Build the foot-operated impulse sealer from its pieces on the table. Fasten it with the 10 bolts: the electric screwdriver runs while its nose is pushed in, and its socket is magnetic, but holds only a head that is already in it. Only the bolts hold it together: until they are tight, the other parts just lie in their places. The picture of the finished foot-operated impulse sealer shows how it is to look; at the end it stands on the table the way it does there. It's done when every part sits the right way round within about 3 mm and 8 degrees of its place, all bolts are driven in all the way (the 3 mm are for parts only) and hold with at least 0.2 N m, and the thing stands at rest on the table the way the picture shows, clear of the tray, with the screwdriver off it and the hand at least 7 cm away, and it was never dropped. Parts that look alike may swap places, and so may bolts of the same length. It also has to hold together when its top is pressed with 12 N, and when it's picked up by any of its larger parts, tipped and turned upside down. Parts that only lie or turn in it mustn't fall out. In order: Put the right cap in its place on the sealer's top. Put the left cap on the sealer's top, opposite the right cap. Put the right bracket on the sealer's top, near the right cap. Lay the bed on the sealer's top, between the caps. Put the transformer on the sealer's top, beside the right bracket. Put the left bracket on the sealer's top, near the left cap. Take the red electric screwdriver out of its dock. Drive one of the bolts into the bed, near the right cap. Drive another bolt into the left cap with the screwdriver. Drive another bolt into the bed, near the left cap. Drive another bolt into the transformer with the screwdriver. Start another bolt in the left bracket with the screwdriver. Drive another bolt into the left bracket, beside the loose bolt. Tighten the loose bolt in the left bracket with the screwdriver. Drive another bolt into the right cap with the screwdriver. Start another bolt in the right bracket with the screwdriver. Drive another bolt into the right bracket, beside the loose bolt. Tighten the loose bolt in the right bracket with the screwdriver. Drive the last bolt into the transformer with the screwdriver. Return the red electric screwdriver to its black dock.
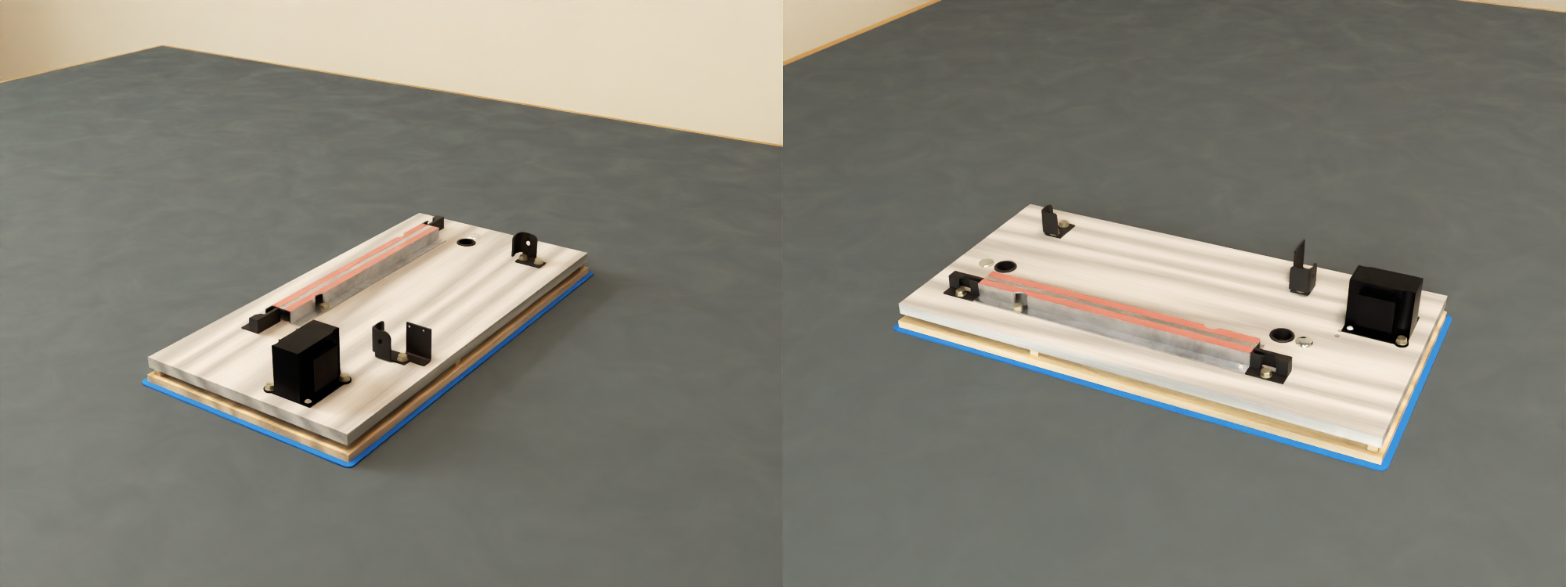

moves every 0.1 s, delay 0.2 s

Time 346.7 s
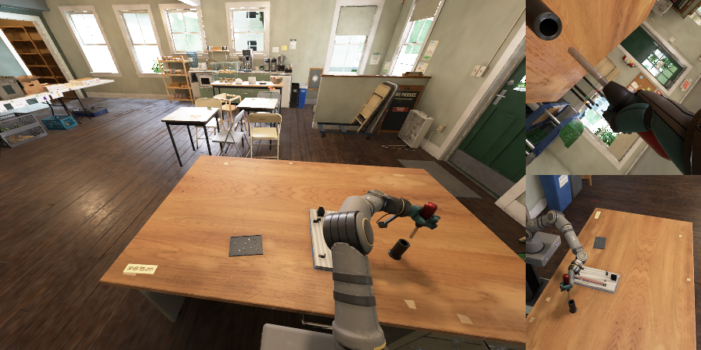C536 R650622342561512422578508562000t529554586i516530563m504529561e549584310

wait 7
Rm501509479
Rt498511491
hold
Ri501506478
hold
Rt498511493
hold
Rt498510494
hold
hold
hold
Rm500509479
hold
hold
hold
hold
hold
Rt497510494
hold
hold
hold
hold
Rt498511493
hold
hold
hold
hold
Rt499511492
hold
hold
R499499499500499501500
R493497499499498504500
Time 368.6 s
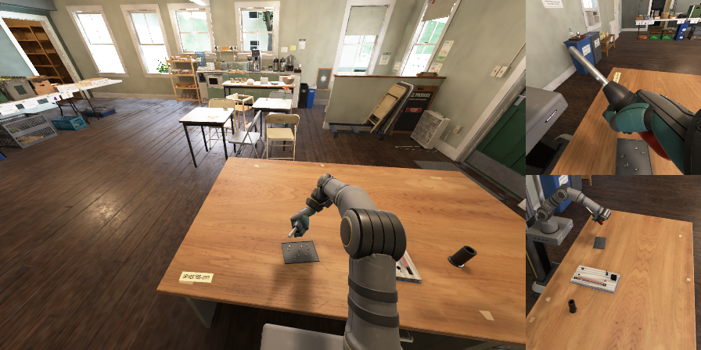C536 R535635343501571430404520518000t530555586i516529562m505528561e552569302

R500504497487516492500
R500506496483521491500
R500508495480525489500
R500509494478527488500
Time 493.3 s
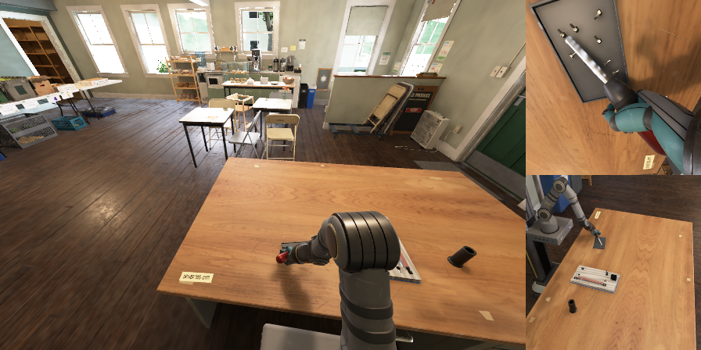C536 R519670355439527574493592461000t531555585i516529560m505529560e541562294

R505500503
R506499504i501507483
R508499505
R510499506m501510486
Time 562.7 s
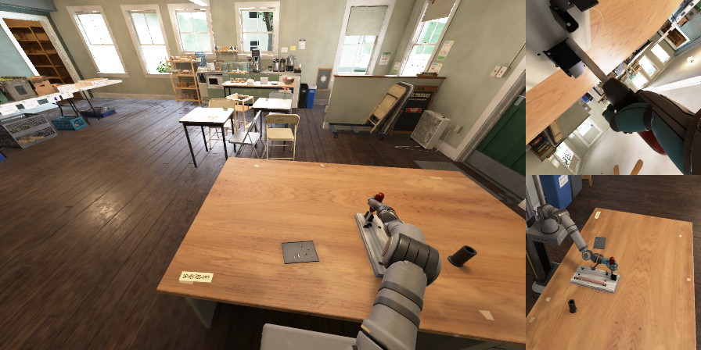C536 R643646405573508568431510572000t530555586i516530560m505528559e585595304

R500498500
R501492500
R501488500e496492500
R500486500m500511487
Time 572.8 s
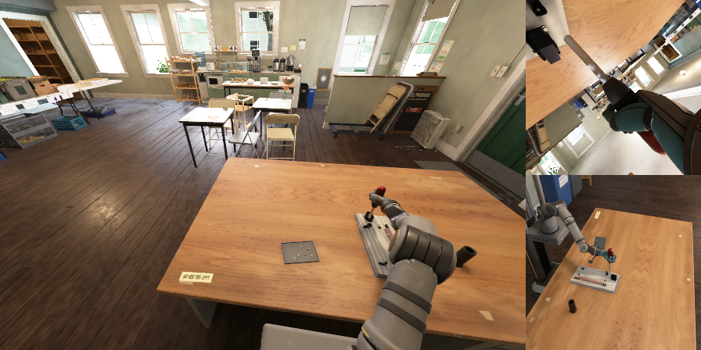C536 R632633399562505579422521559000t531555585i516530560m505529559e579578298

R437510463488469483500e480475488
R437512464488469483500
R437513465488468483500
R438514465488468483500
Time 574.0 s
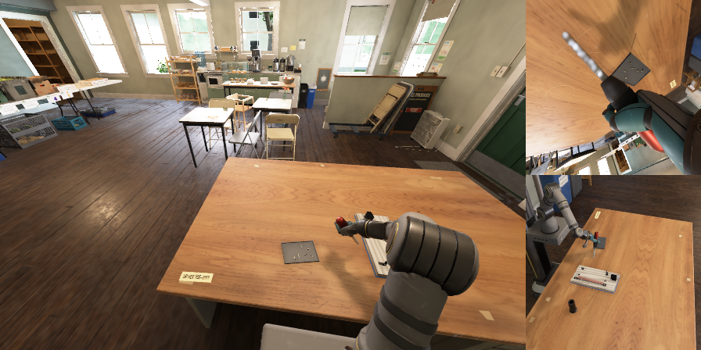C536 R575644369481525595435569469000t531555585i516530560m505529559e561560287

R438519468488469483500
R438520468488469482500t498508495
R438520468488469482500
R438520469488470482500
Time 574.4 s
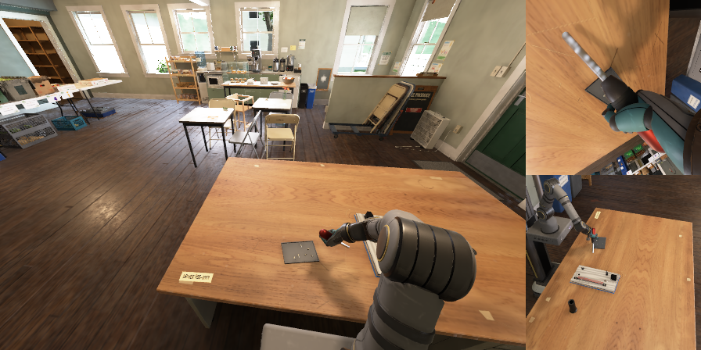C536 R556650359459541582461573444000t531555586i516530560m505529559e554557284

R438521470488470483500
R438522470488471483500
R440523471489471483500
R443523472490473484500
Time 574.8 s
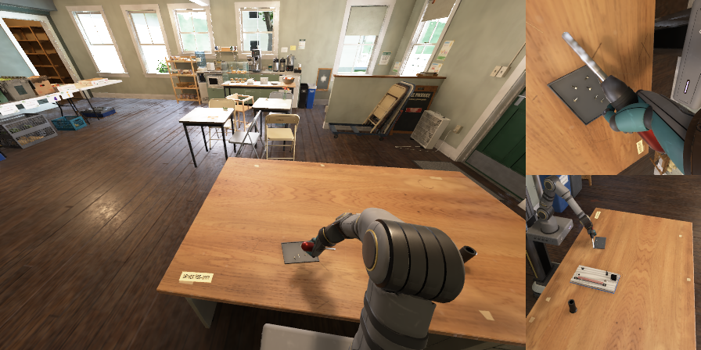C536 R537657349446558561494570429000t531555586i516530560m505529559e548556284

R449522475491475485500
R459523480493480488500
R470523486494485491500
R483522492496491494500
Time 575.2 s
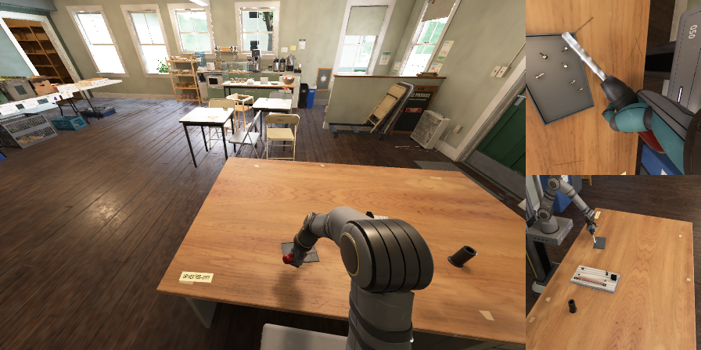C536 R520664340442572539525561425000t531555586i516530560m505529559e541558287

R492519496
R498514499499497498500
R501510500
hold
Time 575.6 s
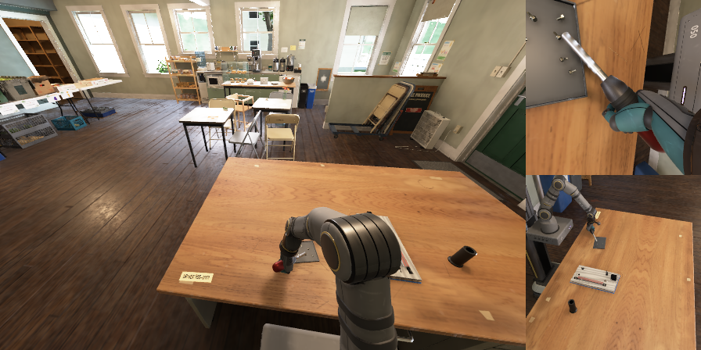C536 R515671338444577530536556425000t531555586i516530560m505529559e537561291

hold
R501500500
hold
hold
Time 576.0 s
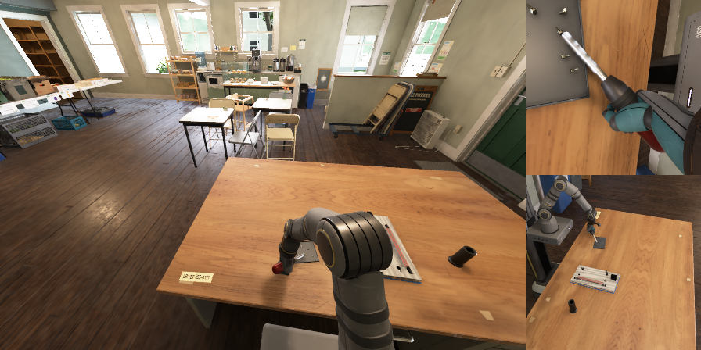C536 R515673338443577529537556426000t531555586i516530560m505529559e537561292

hold
hold
Rm499510487
hold
hold
hold
hold
hold
hold
hold
Rt497508495
hold
Rm500511487
hold
hold
hold
hold
hold
hold
Rm501510487
hold
hold
Rt498508495
hold
hold
Rm499510487
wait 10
Rt499508494
hold
hold
hold
Rm500511487
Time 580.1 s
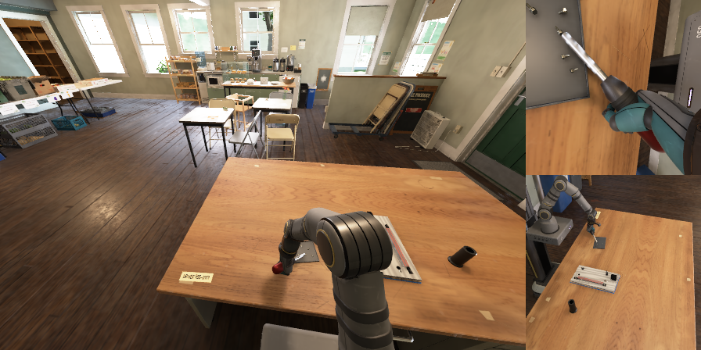C536 R515673338443577529537556426000t530555585i516530560m505529559e537561292

Rt498508495
hold
hold
hold
hold
hold
hold
Rt497508495
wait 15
R501501499
R501505499
R502508499
R502508500
R503506501
R503504502
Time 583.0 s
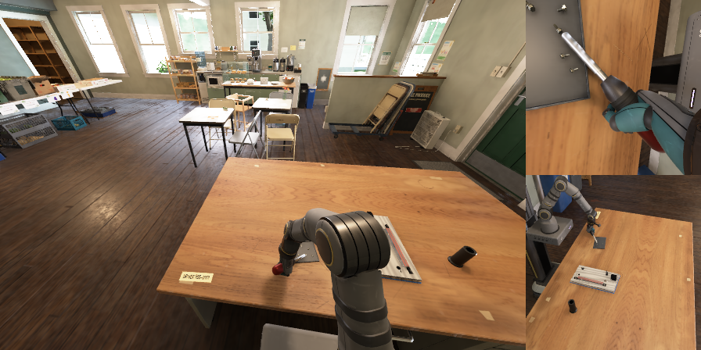C536 R515675337443577529537556426000t530555585i516530560m505529559e537562293

R504502503m501510487
R505501503
hold
hold
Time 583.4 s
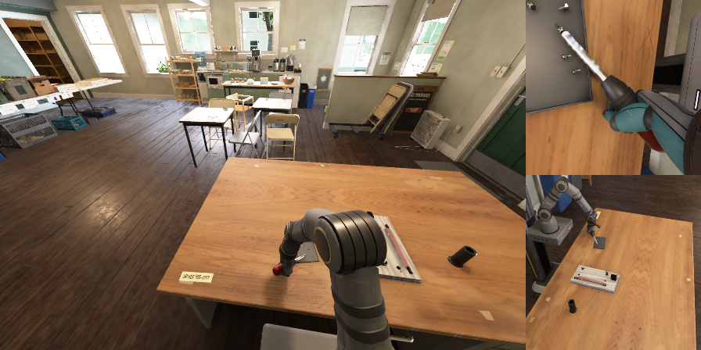C536 R516677338444577529537556426000t530555585i516530560m505529560e537563295

R502499501m500510487
hold
Rm499510487
hold
hold
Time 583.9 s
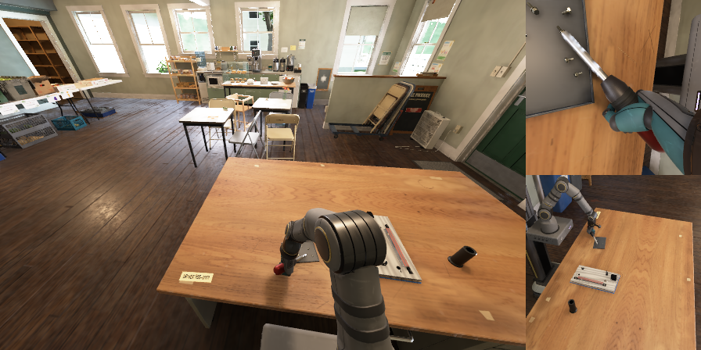C536 R516677339444577529538556426000t531555585i517530560m505529559e537563295

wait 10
Ri502507483
hold
Rt498508495
hold
hold
hold
Ri501507483
hold
hold
hold
hold
hold
hold
R500499499
hold
R500499500
R501499501
R502499501
R503499501
hold
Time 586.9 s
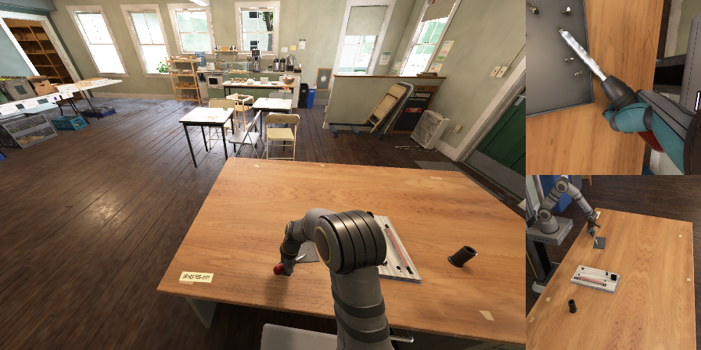C536 R516677339444577529538556426000t531555585i517530560m505529559e537563295

hold
hold
hold
hold
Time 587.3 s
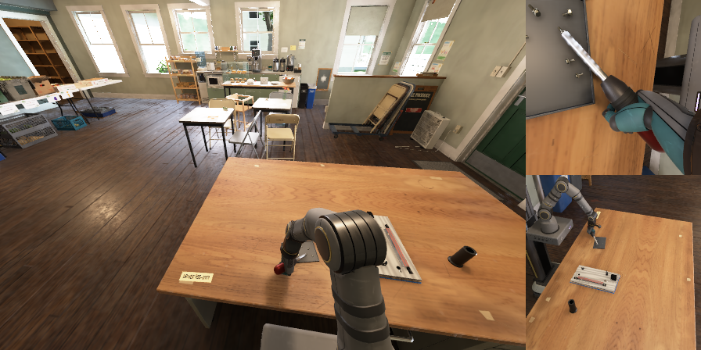C536 R517677339444577529538556426000t531555585i517530560m505529559e537563295

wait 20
R502499501m500510487
R503500501
R506500503
R509500504
R512499505
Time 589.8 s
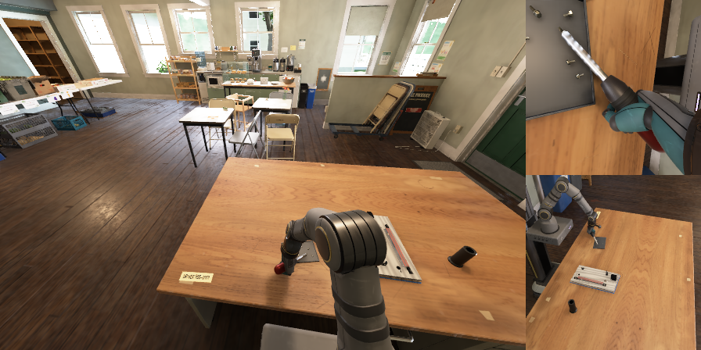C536 R517677339444577529538556426000t531555585i517530560m505529560e537563295

R515499506t499509494
R517499507
R518500507
R517500507
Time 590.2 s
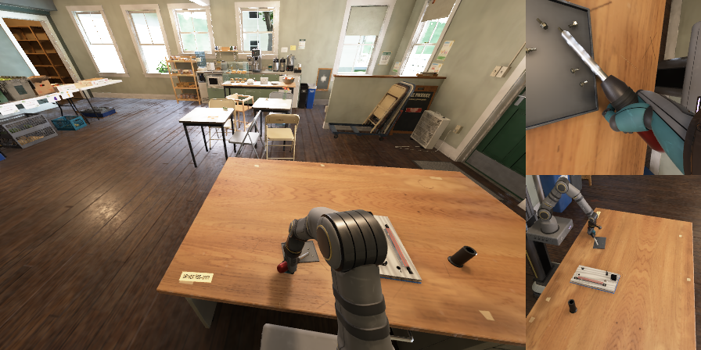C536 R521677341444577529538556426000t531555585i517530560m505529559e539564296

R514499506
R513498503500498501500
R512497497501493503500
R512497491502489504500t497509495
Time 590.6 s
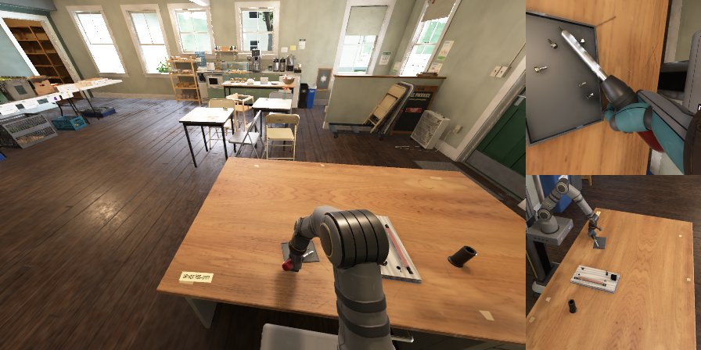C536 R525677342444577529538556426000t531555585i517530560m505529559e540564297

R511497488501487503500
R511498487501486502500
R511499488500486501500
R511499488500486500500
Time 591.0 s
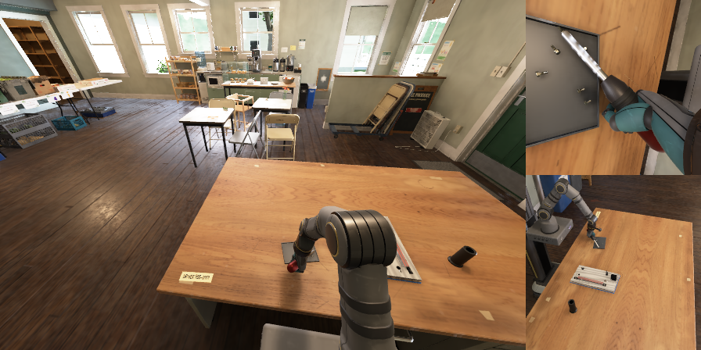C536 R528676340438575524544558432000t531555586i517530560m505529559e542563296

R511499489499486500500
R511499490499486500500
R512499491499486500500
R512499491500487500500
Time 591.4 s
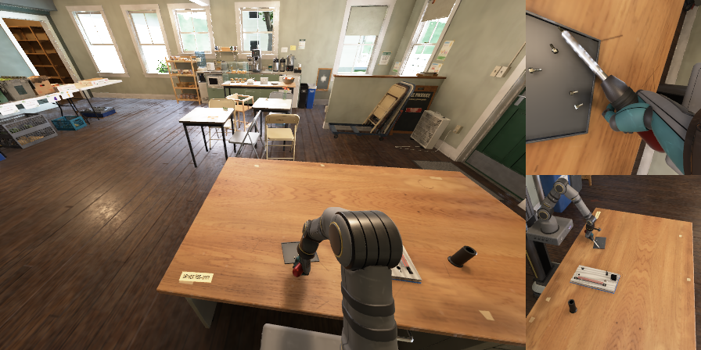C536 R531676336435575514554558439000t531555586i517530560m505529559e543563295

R513499492500487500500i500507483
R513499492500487500500
R513500493500487500500
R513500494500488500500i501507483
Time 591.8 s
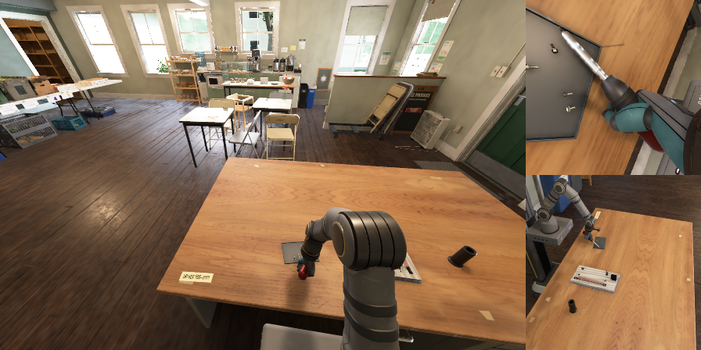C536 R535676333434575506561558447000t531555586i516530560m505529559e545562295

R512500496500488500500
R512499497499489499500
R512499498499489499500
R512499499499489499500t497509493
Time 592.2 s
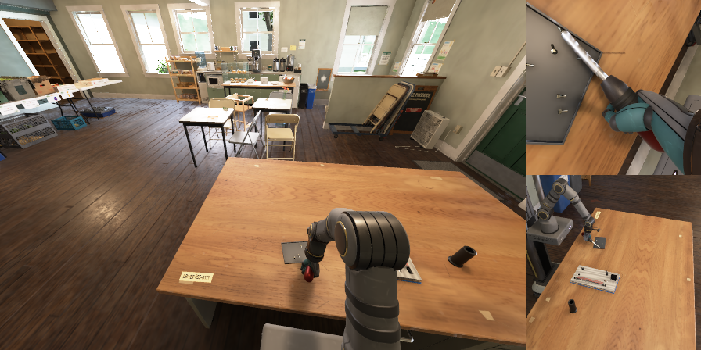C536 R538676331434575497567558455000t530555586i516530560m505529559e545562295

R511500500500490500500
R510500502500491500500
R508500504500492500500
R506499507500494500500
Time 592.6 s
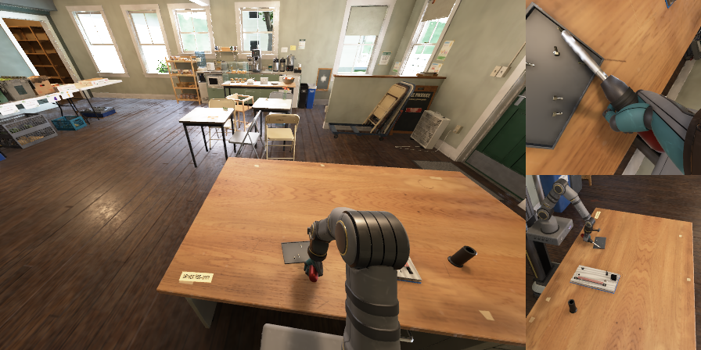C536 R541676331435575490572558462000t530555585i516530560m505529560e546563295

R504499511
R502499512t498508495i502507483
R500500511
R500500508
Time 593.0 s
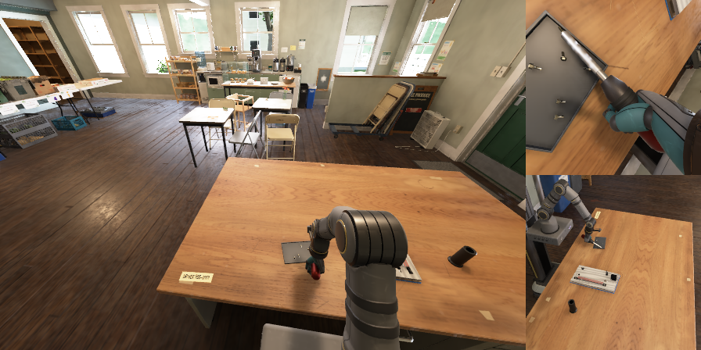C536 R543676333435575487574558466000t530555585i516530560m505529559e546564297

hold
Rt498508495
hold
R501499501
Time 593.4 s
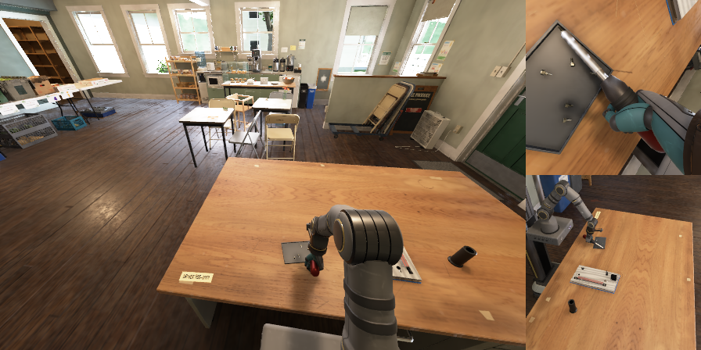C536 R543676335435575487574558466000t530555585i517530560m505529560e546565298

hold
hold
hold
hold
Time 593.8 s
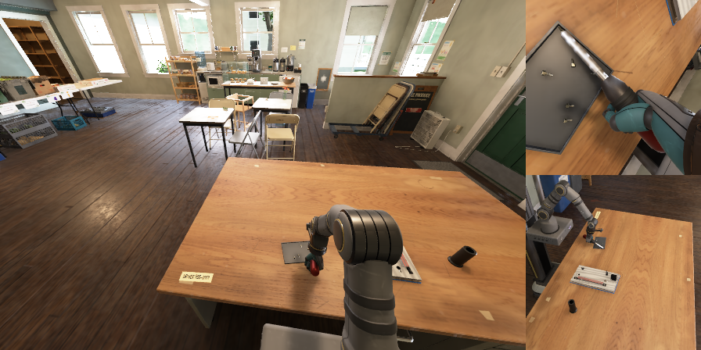C536 R543676336435575487574558466000t530555585i517530560m505529560e546565298

hold
Rt499508495
hold
hold
hold
Ri501507483
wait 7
Rt497508494
hold
hold
hold
R501499502
hold
R501499503t498508495
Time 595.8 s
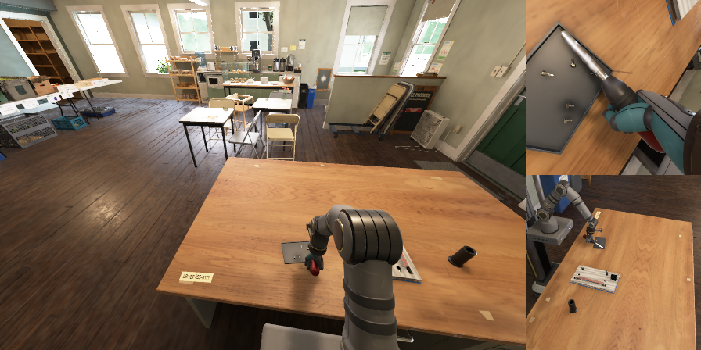C536 R543676336435575487574558466000t530555585i516530560m505529559e546565298

hold
R501499502
hold
hold
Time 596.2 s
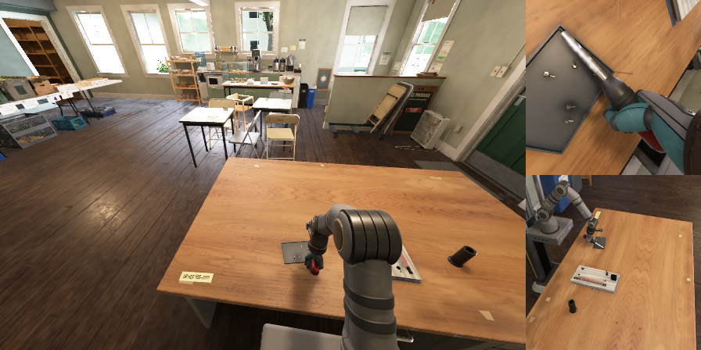C536 R543676336435575487574558466000t530555585i516530560m505529559e546565298

hold
hold
hold
hold
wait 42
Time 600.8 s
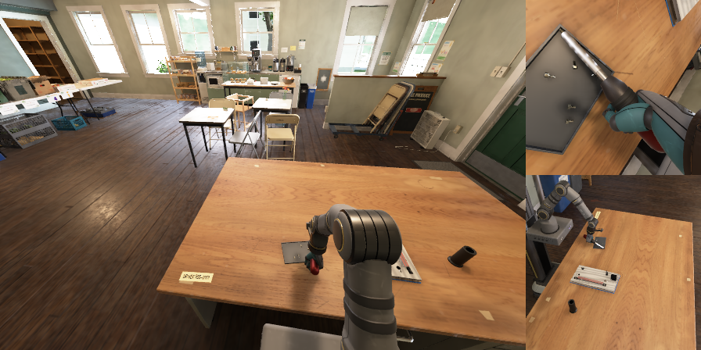C536 R543676336435575487574558466000t530555585i516530560m505529559e546565298

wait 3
R501497500
R501492498
R502483497498499500500
R507473496496497499500
R517465497493494497500
R531461498487489495500
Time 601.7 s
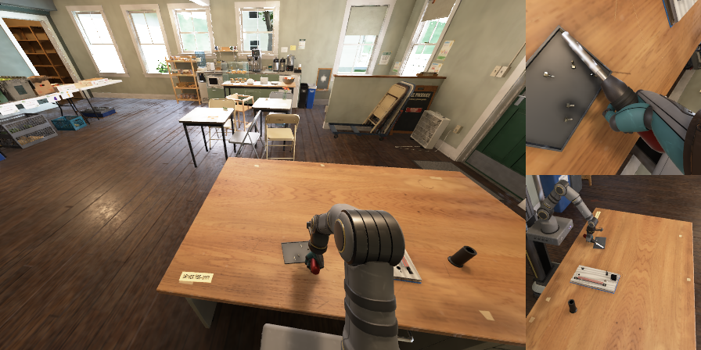C536 R543673335435575485574558466000t530555585i516530560m505529559e546564296

R543460499482484494500
R551460500478481492500
R555462500476480492500
R558463500475479491500
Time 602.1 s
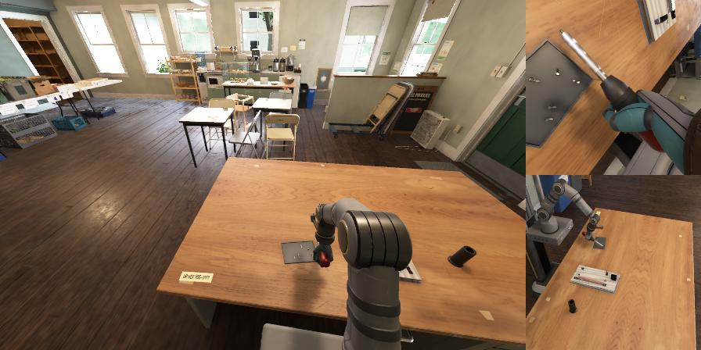C536 R553661335442574466581549468000t530555585i516530560m505529559e547563296

R560465499474479491500
R561467499473478491500
R561469498473478490500
R560470498473477490500
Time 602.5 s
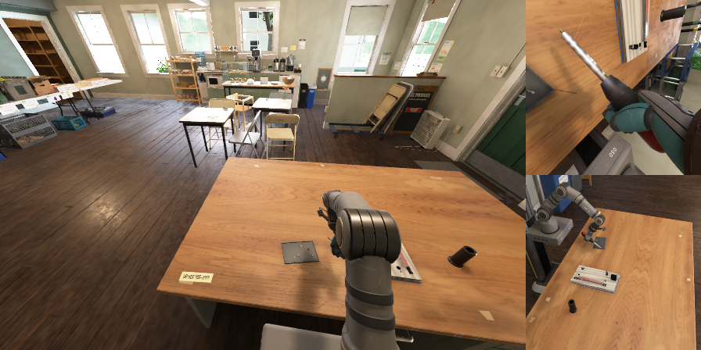C536 R571651333459567438591534476000t530555585i516530560m505529559e549569301

R560471498473477490500
R561473498473477490500
R562476498472477490500
R563478497472476490500
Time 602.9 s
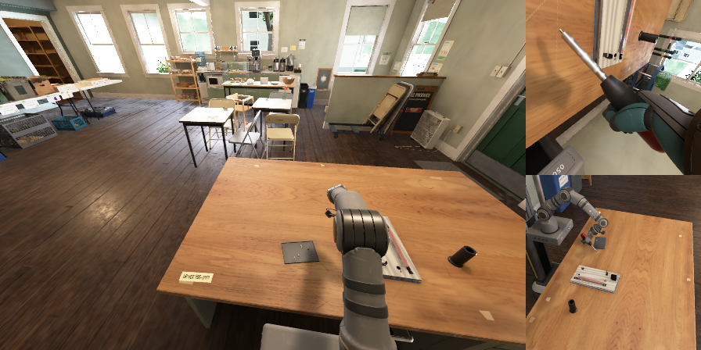C536 R590641332481549415597520490000t530555585i516530560m505529559e550575307

R562481496472476491500
R559484496474477491500
R553491496477480492500
R543502497481484493500
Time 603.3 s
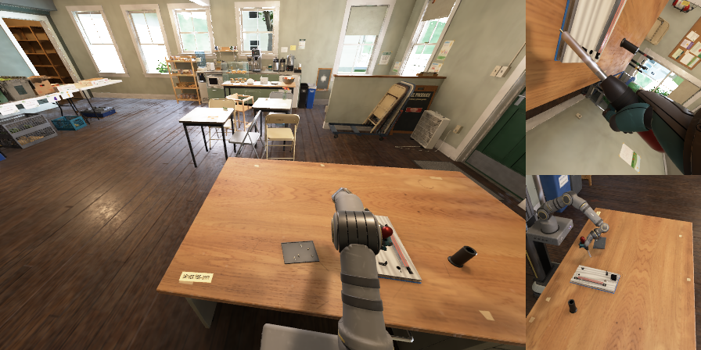C536 R608635331506524403599511509000t530555585i516530560m505529559e552580310

R531511498486488495500
R519517499
R510517500496495499500
R504513500
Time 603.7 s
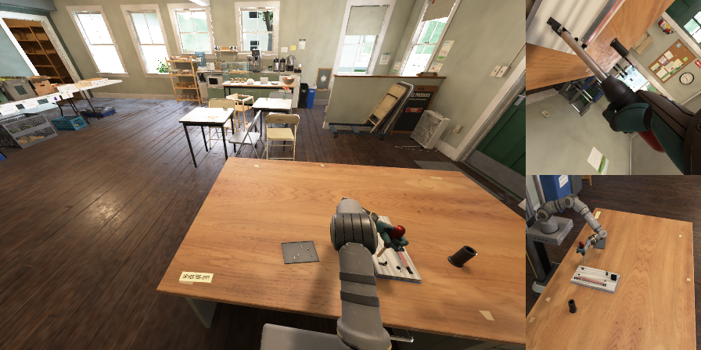C536 R620636330521506402597507521000t530555585i516530560m505529559e553585313

R501509500
hold
hold
hold
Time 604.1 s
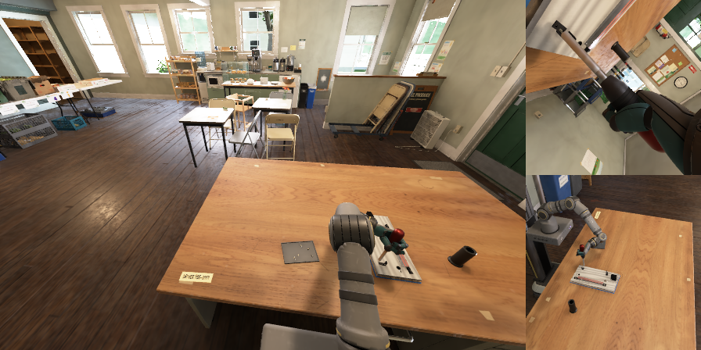C536 R621639330523505403597507523000t530555585i516530560m505529559e553587314

hold
R501499500501500500500
hold
hold
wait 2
